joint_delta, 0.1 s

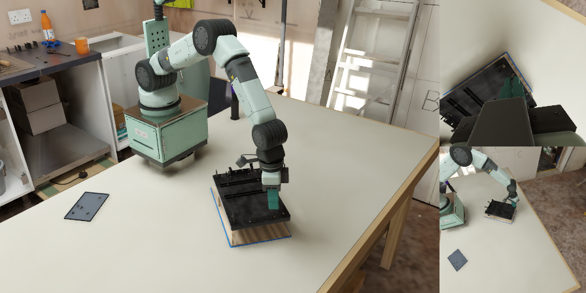R joints 4 55 -8 82 14 39 -51, 582 -116 129, 10 2 -100, 52 -85 4, 6. Camera 1074 -875 838, -59 64 -50, 75 66 -3

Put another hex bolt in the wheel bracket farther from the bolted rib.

R482492501530501483513494
